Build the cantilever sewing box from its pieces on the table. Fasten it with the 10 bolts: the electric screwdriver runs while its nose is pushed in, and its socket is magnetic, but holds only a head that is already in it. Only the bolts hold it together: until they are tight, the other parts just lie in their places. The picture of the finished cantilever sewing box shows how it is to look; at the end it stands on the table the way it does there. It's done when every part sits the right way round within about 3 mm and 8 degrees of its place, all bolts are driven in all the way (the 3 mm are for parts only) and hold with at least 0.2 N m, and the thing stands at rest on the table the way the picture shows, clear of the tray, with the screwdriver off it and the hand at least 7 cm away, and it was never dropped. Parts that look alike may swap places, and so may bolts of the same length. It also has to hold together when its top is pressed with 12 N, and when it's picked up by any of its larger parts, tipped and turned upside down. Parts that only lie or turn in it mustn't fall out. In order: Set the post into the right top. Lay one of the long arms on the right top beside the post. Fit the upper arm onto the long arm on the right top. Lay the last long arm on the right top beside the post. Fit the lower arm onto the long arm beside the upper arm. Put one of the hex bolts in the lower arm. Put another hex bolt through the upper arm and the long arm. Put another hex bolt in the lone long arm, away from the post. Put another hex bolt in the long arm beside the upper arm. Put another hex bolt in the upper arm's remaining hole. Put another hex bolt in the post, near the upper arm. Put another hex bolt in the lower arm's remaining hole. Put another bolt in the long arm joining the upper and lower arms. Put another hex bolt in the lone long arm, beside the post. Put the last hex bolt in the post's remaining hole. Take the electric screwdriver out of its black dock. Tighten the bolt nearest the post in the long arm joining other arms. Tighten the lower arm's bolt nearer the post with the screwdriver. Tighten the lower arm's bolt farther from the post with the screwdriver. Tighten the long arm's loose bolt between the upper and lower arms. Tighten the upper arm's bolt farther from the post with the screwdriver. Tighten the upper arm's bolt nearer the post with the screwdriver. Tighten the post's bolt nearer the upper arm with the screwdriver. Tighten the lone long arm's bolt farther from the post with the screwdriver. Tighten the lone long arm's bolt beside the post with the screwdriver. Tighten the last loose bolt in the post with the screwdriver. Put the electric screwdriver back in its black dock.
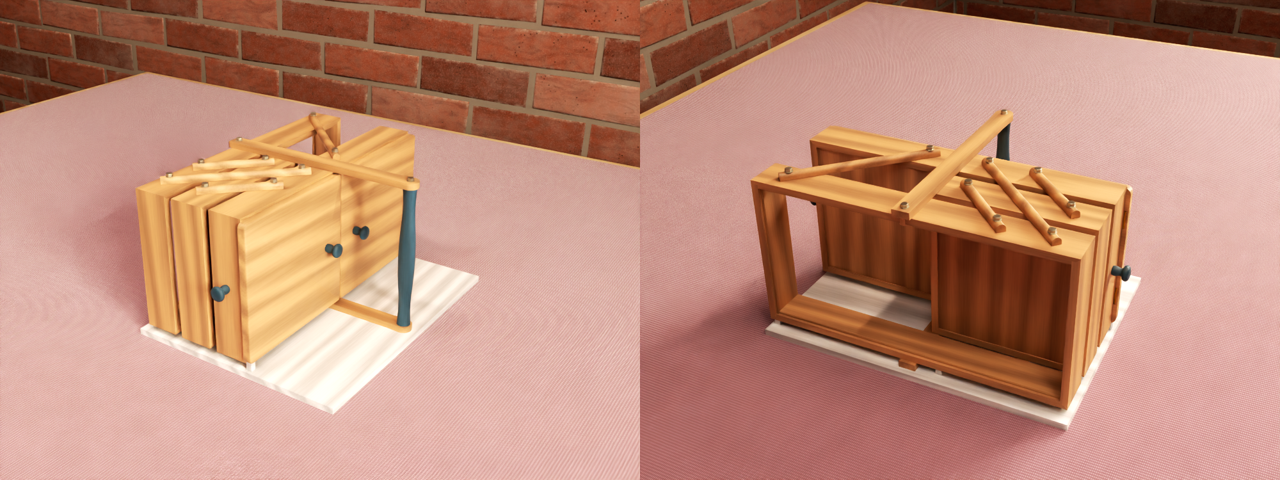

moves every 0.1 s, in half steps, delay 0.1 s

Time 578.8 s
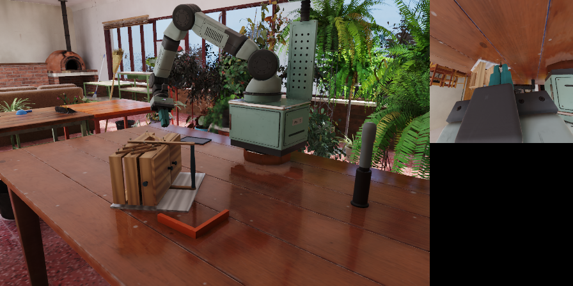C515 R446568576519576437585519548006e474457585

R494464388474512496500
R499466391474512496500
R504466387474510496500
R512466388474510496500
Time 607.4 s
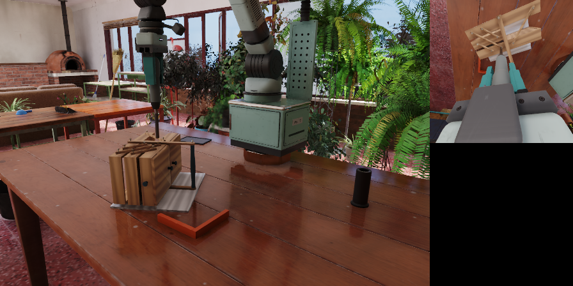C515 R457516472500600500529500596035e514429523

hold
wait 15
R500500500
R502504500
R502506500
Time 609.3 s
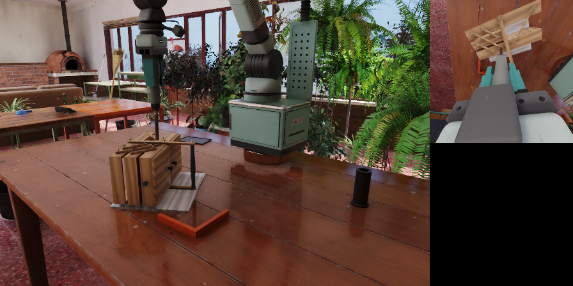C515 R458517472500600500529500596035e514429523

R502504498
hold
R500500500
R500502500500506500500e493500503
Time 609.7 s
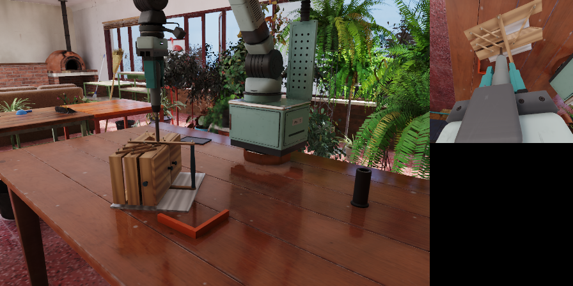C515 R458518472500600500529500596035e514429522

R500502500500520500500
R500500500500534500500
R500498498500540500500
R500498498500542500500
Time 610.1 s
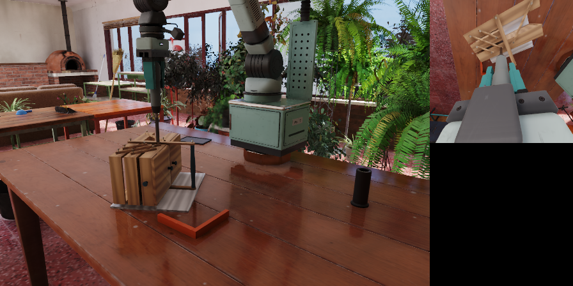C515 R458519472499600500540500592035e514429522

R500498498500540500500
R498498500500540500500
R498498498500540500500
R500498498500536500500
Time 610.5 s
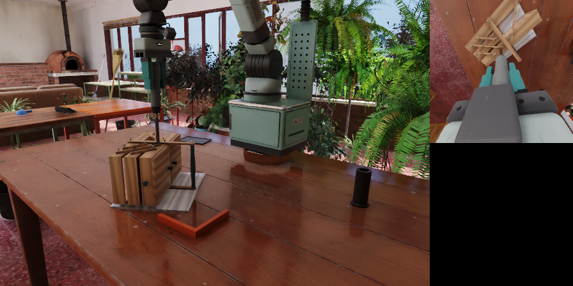C515 R458519472500600500562500578035e515430521

R500500500500522500500
hold
hold
hold
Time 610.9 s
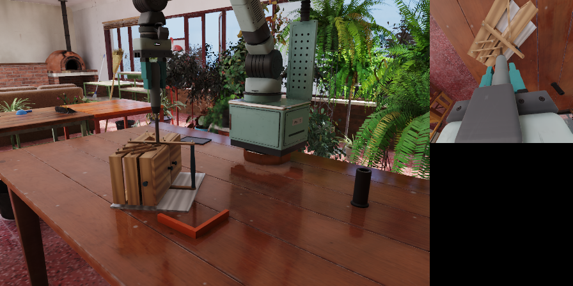C515 R458519471500600501577500564035e516430520

hold
hold
hold
R500500502
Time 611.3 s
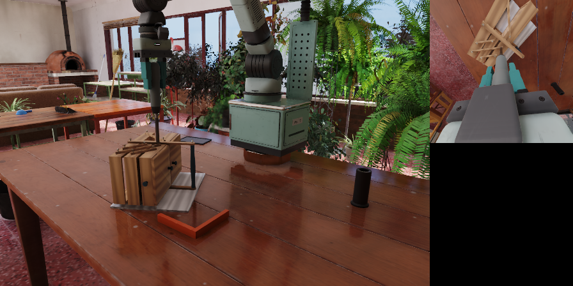C515 R458519471500600500577500564035e515430520

hold
R500502502
R500504500500502500500
hold
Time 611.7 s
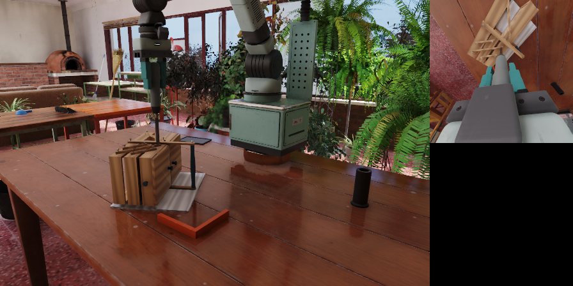C515 R458519472500600500577500564035e515430520

R500506500500500500500
R500506500
R500508500
hold
hold
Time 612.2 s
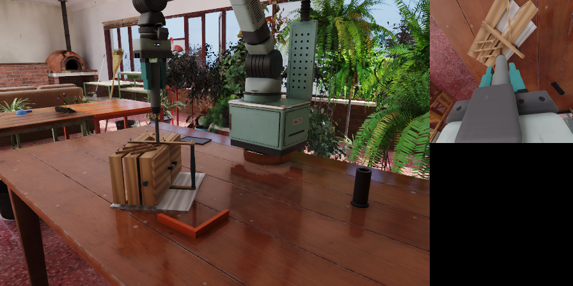C515 R458519472500600500577500564035e515430520

R500508500
hold
hold
hold
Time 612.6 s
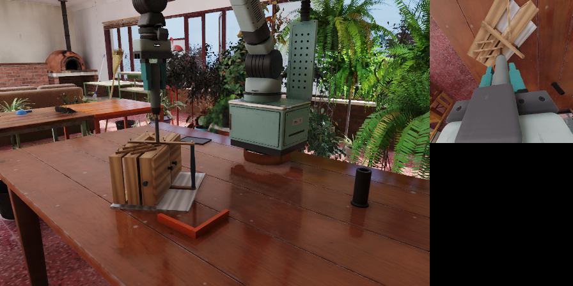C515 R458520472500600500577500564035e515430520

R500508500
hold
hold
hold
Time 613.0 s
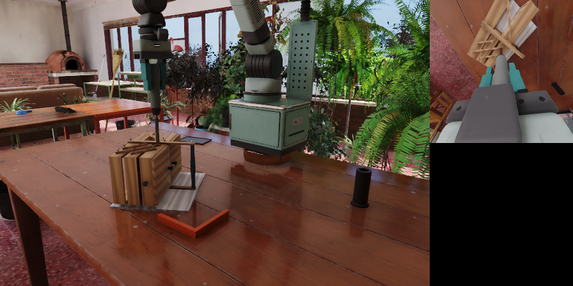C515 R458520472500600500577500564035e515430520

hold
hold
hold
hold
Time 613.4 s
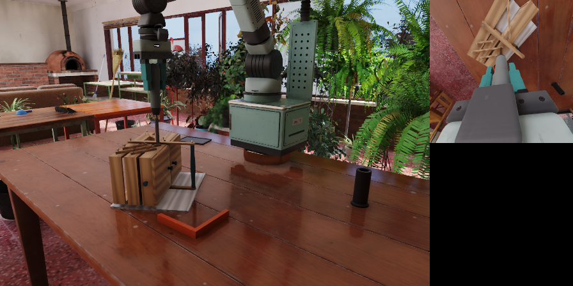C515 R457520472500600500577500564035e515430520

hold
hold
hold
R500506502
